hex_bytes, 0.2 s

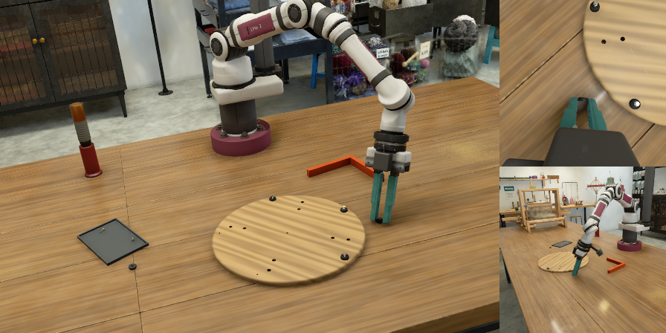R 208 619 960, -19 94 -29, -83 1 56, 16. Camera 634, -5 45 89, 99 10 0

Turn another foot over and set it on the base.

7E87F380180B71D803D32
